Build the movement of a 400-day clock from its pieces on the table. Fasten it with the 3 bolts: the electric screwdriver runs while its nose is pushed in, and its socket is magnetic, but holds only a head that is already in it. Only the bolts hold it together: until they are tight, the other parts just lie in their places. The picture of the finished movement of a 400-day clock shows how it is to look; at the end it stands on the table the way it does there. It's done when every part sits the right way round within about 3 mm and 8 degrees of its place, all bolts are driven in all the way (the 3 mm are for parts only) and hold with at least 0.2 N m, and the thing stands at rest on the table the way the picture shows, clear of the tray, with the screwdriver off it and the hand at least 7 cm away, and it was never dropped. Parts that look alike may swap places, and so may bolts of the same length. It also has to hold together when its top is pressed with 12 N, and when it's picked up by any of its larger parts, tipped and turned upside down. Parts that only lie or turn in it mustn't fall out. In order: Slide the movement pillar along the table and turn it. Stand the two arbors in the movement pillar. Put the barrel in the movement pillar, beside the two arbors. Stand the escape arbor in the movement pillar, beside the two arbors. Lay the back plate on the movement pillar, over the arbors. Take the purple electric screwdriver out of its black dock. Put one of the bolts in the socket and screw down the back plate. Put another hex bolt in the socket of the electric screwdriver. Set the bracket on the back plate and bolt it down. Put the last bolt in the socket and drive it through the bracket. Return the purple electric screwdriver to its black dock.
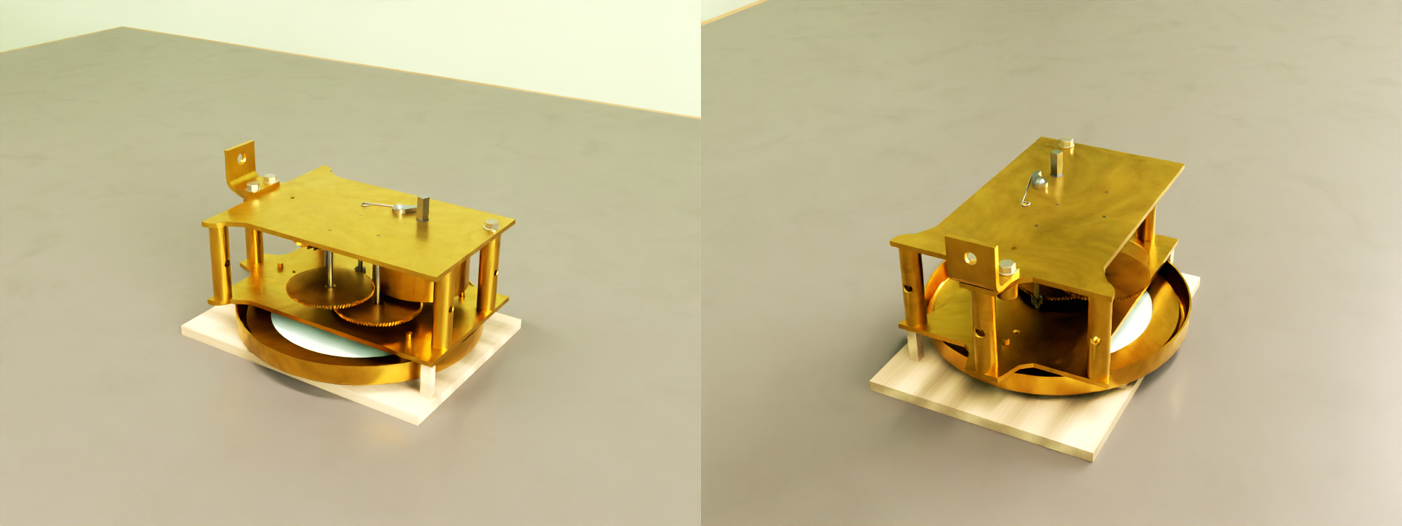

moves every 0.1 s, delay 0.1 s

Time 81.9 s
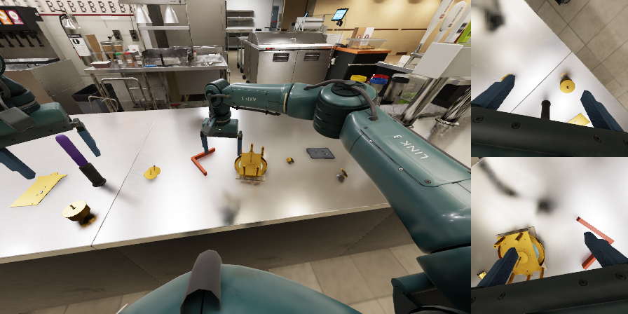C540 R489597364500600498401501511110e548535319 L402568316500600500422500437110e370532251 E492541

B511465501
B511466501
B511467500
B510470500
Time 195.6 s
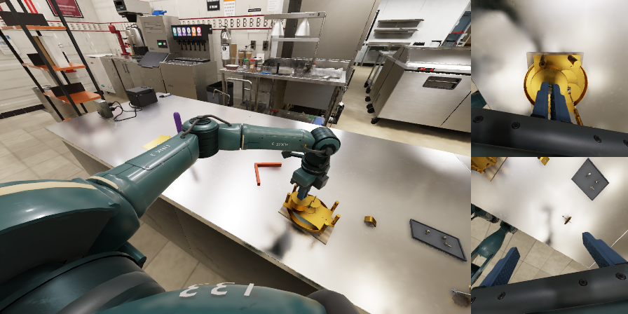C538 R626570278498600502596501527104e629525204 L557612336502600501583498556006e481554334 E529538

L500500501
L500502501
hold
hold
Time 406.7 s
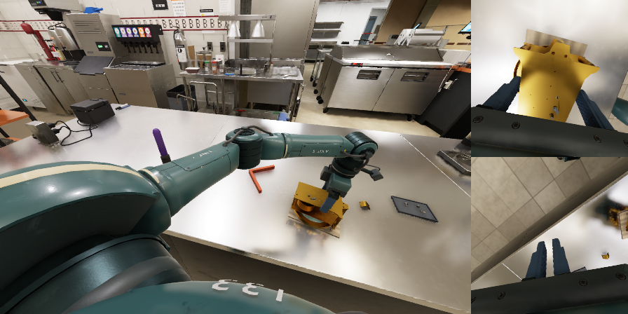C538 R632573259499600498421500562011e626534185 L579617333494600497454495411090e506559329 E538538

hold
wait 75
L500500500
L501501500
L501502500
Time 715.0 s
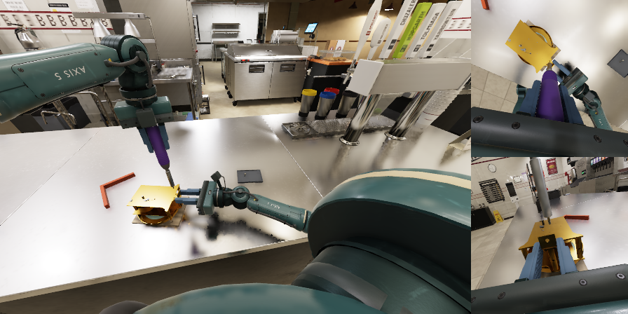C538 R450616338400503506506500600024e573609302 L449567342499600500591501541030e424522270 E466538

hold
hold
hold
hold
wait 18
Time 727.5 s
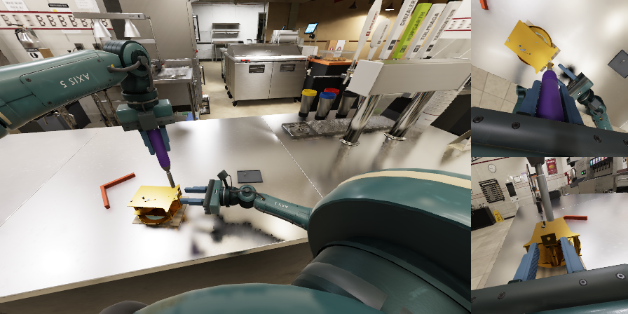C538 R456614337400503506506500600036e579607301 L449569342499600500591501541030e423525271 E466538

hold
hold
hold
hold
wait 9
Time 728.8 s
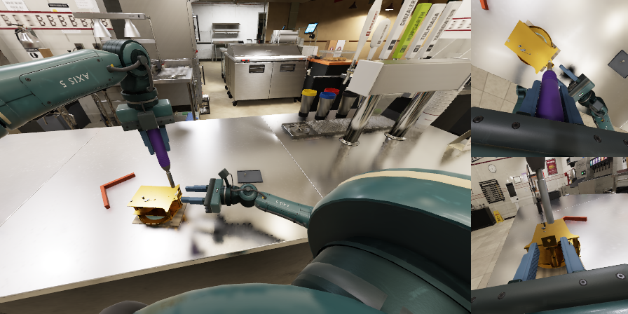C538 R456613338400503506506501600036e579607301 L449569342499600500591501541030e423525271 E466538

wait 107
R501500500500500499495 L500498499
R503500502498500498500 L500497500
R506501505494501496494 L499494499
R510503510488502491500 L498491497
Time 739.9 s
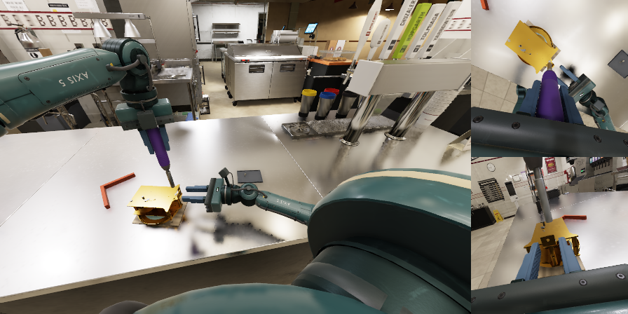C538 R457613338400505506506503600027e580605302 L449568342499600500591501541030e423524271 E466538

R515504515483503486496 L495488493
R520505517480504484500 L490489488
R522506518479506484500 L486492483
R522507518479507484496 L484494480
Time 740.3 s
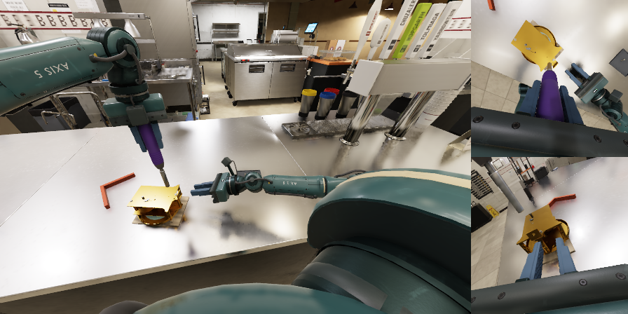C538 R464615345404527507514526595022e587585318 L446564338499600500591501541030e419522268 E466538

R524507519479509483500 L481495477
R526508520479511481500 L478496474
R527507521477514480496 L474497470
R531508524475517477500 L469498465
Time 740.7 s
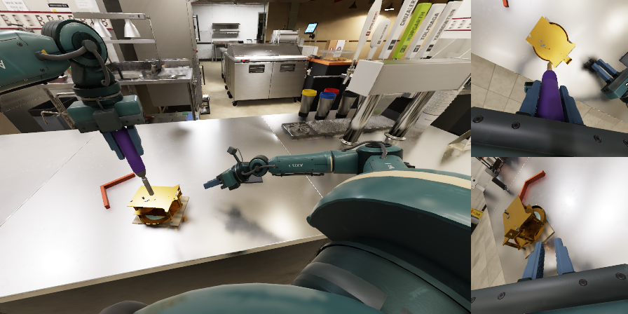C538 R475618353416554508537547580015e590567326 L437562327499600500591500541030e407521260 E466538

R533508526476520475496 L466498463
R534507527478523475500 L465497462
R534507527480526475500 L465497462
R534506526483527474500e483492513 L466497462e475501459
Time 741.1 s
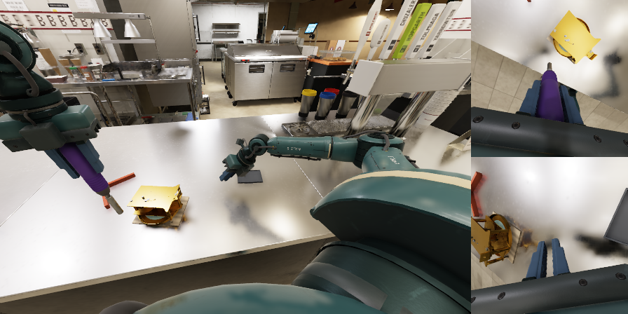C538 R490622364443582506576549544010e588562329 L422562311499600500591500541030e392521245 E466538

R535505526486528474500 L469497464
R535504526489529474500 L472498468
R532507523491527477500 L479498477
R525509519494522481500 L488499488
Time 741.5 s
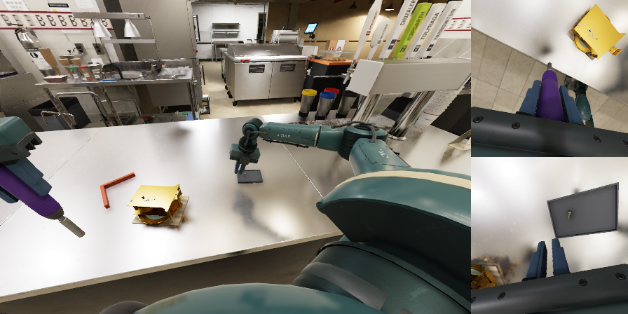C538 R506623376481598505598519498010e580559334 L409561296499600500591500541030e382522228 E466538

R518511514497515486500 L496499495
R509512508499508492500 L499499498
R504510503500504496500
R501507500
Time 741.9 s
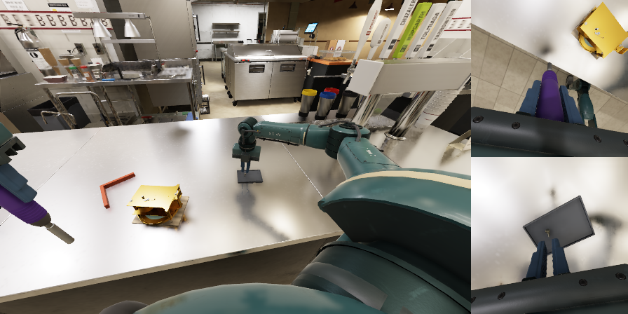C538 R513628381499600502597501478010e573560337 L407561294499600500591501541030e381523224 E466538

hold
R499501500
hold
R500500500
hold
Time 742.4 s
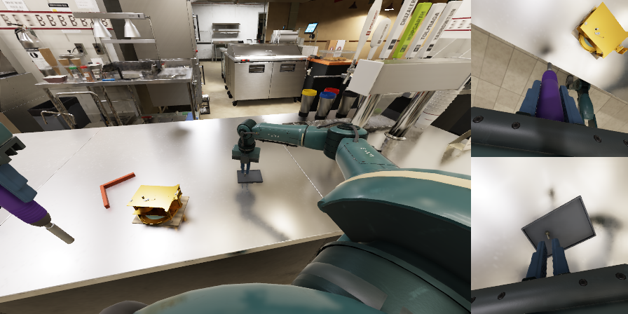C538 R513629381500600502597501477010e572560338 L407561294499600500591501541030e381523224 E466538

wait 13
R500501500
R500503500
R500507499
R499512499
R499514499
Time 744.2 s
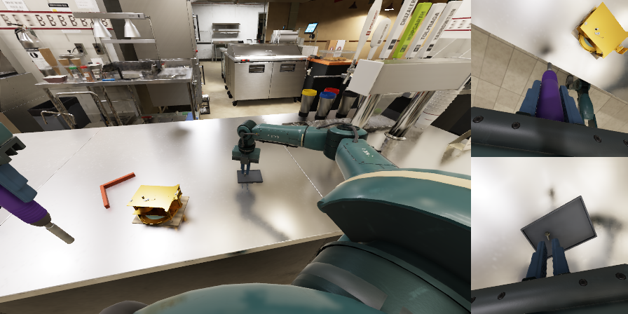C538 R513630381500600502597501477010e572561337 L407561294499600500591501541030e381523224 E466538

R500512499
R500508499
R500505499
R500502500
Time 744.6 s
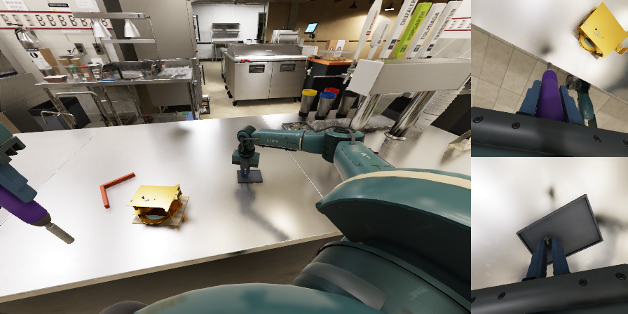C538 R512635380500600502597501477010e571563337 L407561294499600500591501541030e381523224 E466538

R500501500499500500500
hold
hold
hold
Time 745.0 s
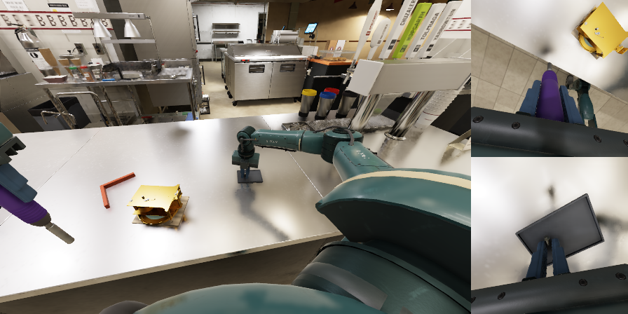C538 R512636380500600502597500477010e571563337 L407561294499600500591501541030e381523224 E466538

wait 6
R500501500500500500490
hold
hold
hold
hold
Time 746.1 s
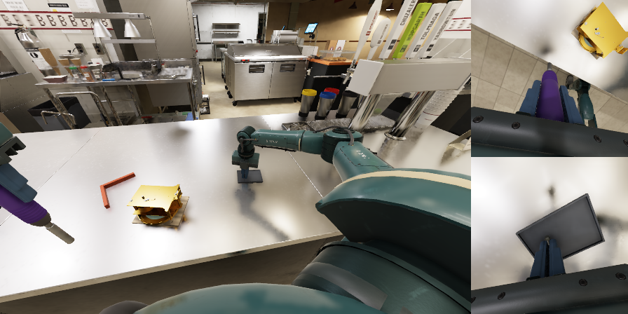C538 R512636380500600502597500477003e571563337 L407561294499600500591501541030e381523224 E466538

hold
hold
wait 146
R501500500 L501497501
R500498500 L504494501
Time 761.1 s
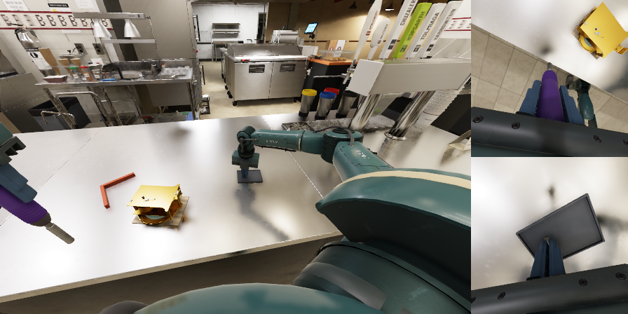C538 R512636380500600502597501477003e571563337 L407561294499600500591501541030e381523224 E466538

R500492500 L510486501
R498485500500499501500 L516478501
R495478497499495504500 L522469502e513475508
R490471493498490507500 L527463502e518468508
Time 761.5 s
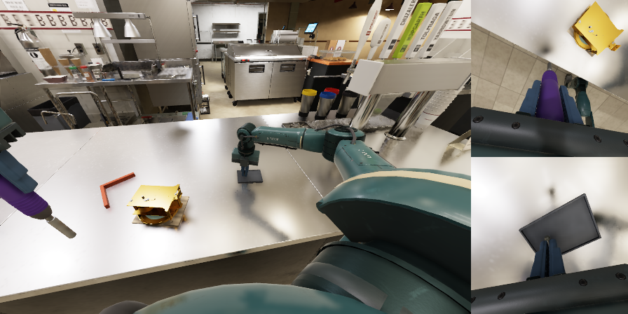C538 R512631380499600501598502479003e572562337 L412554295500600500591500541030e383520226 E466538

R486464488497484511500 L527466501e518469506
R482458484496480514500 L523474501e516474504
R480456482497478516500 L515486501
R480457480498477517500 L508498501
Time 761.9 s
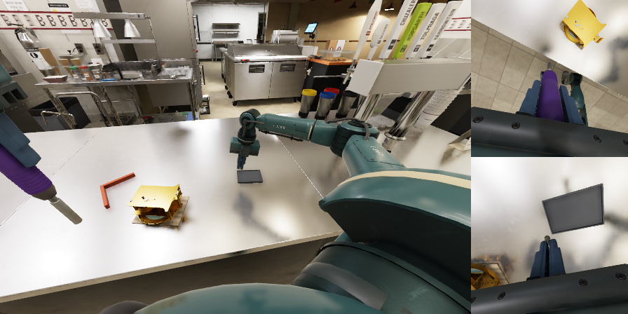C538 R505615374481598495598519504003e576558337 L423541295499600500591501541030e390507229 E466538

R478460479499478518500 L503505501
R475466477500479518500 L500507500
R471477473502479518500 L500506500
R467487468503479519500 L500504500
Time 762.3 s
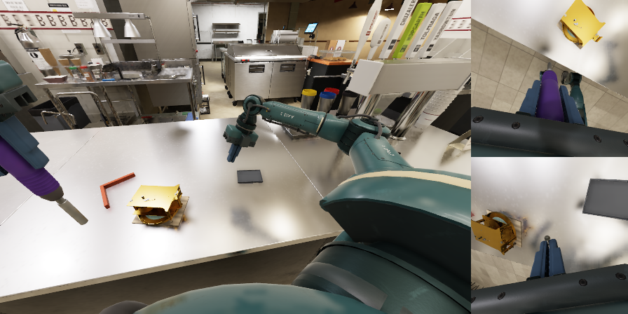C538 R495599365460590485583543534003e580556335 L424543296499600500591501541030e390507230 E466538

R463493464504480521500
R462496462505481521500e500508499
R461497462507482521500
R461496463508483522500
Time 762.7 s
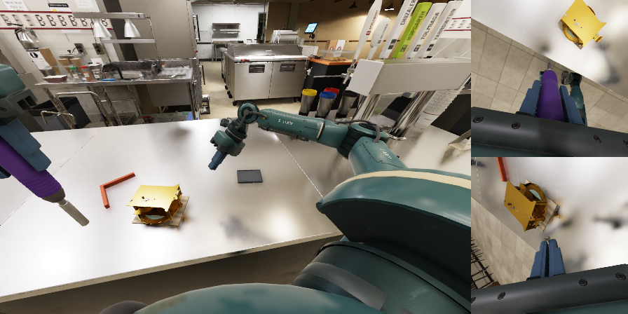C538 R479596349440576476553561560003e580558335 L424544296499600500591501541030e390507230 E466538

R461496463508483523500
R461495463509484523500
R461496463511486523500
R462497464511488524500
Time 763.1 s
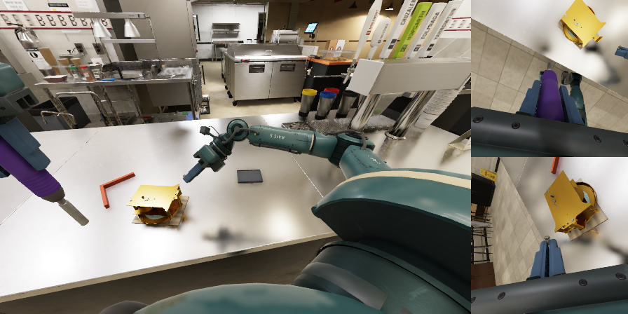C538 R461594333424557468514562577003e576565335 L424544296499600500591501541030e390507230 E466538

R463497464512489524500
R464497465513490524500
R464497465513491524500
R464497466513493524500
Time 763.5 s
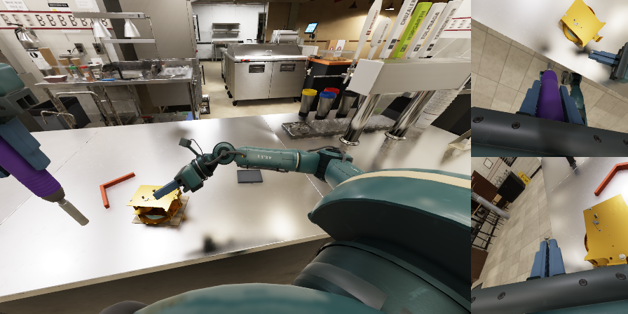C538 R445592317414533462480546587003e568577334 L424544296499600500591501541030e390507230 E466538

R465497465513494524500
R467498464514496524500
R471497468513498521500
R476496473511498518500
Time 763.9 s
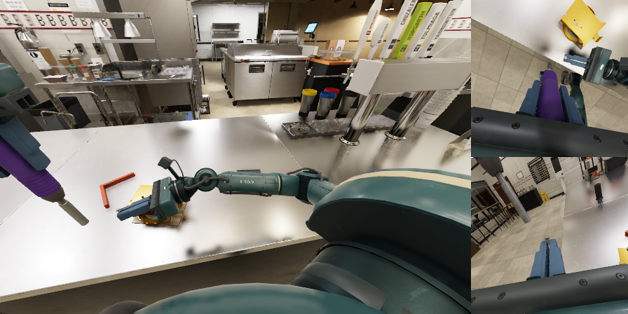C538 R429591302409509460462517591003e556592328 L424544296499600500591501541030e390507230 E466538

R483497482508499513500
R490498490504500508500
R496499495502500503500
R499500498
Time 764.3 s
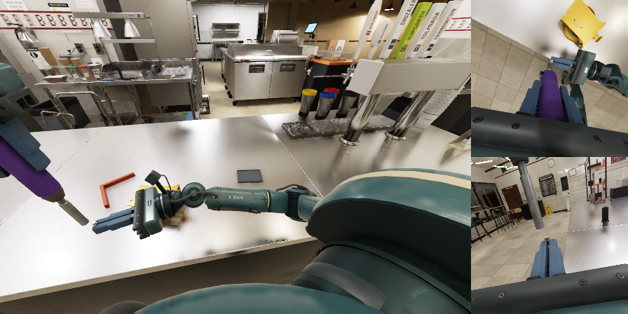C538 R423589295409498459459501591003e548601320 L424544296499600500591501541030e390507230 E466538

hold
hold
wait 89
R500500500500500500509
hold
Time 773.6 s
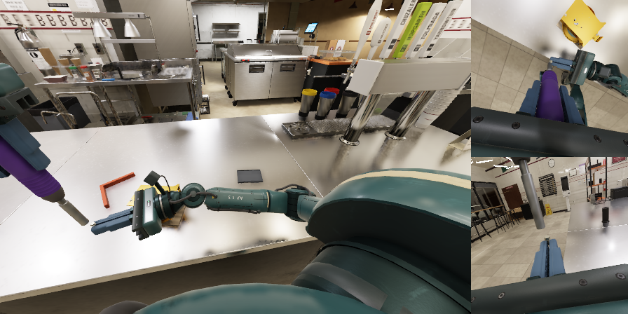C538 R423589295409498459459501591003e548601320 L424544296499600500591501541030e390507230 E466538

hold
R500500500500500500509
hold
hold
R500500500500500500509
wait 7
L501501502
L503504505
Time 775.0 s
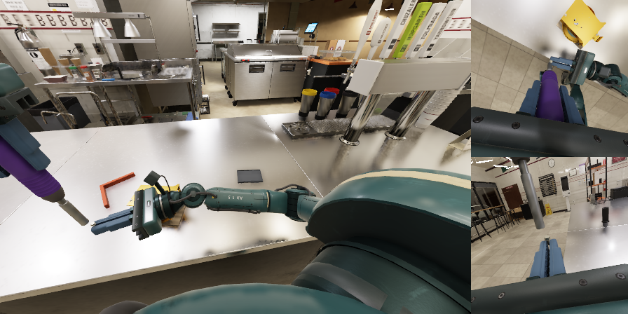C538 R423590295409498459459501591004e548602320 L424544296499600500591501541030e390507230 E466538

L503506506
L502506504
L500506501
L500507500
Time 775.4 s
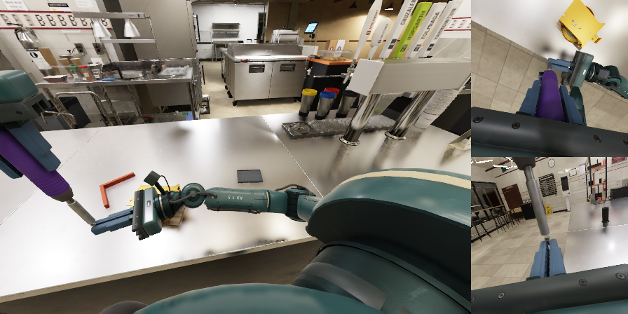C538 R423590295409498459459501591004e548602320 L425546298499600500591501541030e391508232 E466538

L500506499
R500498500500500501509 L500505499
hold
hold
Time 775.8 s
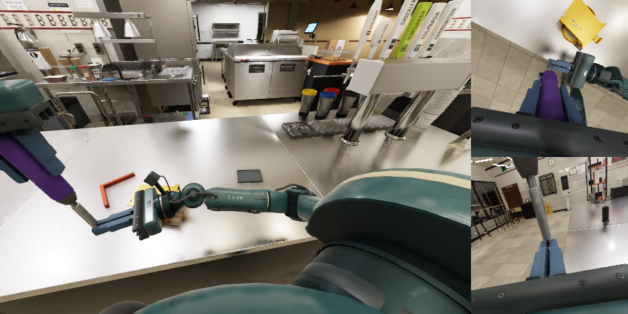C538 R423590295409499459459501591004e548601320 L425548298499600500591501541030e390509231 E466538

hold
hold
hold
L501498500
